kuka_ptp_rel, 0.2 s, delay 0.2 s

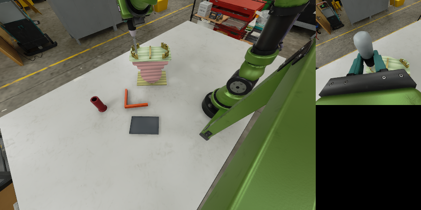R joints -1 8 44 98 -89 74 -109, 453 176 1122, 81 -30 -50, -35 -94 0, 32. Camera 28 452 1291, 36 -36 -86, -71 -71 0

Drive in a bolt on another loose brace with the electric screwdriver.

PTP_REL {A1 0.35, A2 -0.21, A3 0.08, A4 0.38, A5 0.51, A6 -0.87, A7 0.07}
GRIP(22.5)
